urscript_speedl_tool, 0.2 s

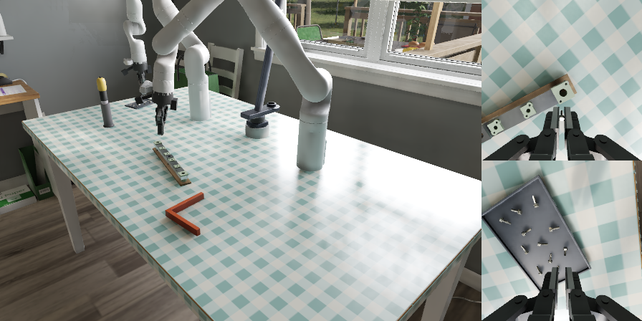R -519 509 1894, 1 100 0, -42 1 91, 8. L -299 487 1265, -15 99 2, -1 -2 100, 5. Camera 1339, 0 44 90, 100 1 0

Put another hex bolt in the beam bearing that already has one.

speedl(in_tool([-0.008, 0.018, 0.054, -0.02, 0.01, 0.13]), a=5) # right
rq_move(228) # right
speedl(in_tool([-0.007, 0.000, 0.034, 0.05, -0.01, 0.16]), a=5) # left
rq_move(255) # left
